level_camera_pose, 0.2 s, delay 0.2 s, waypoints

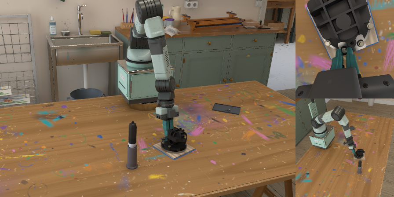R 121 733 1333, 11 97 -24, -87 -2 -48, 11. Camera 775, 1 39 92, 100 -4 0
R530683583511597476413498452011

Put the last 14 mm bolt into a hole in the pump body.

R530683583511597476413498451023
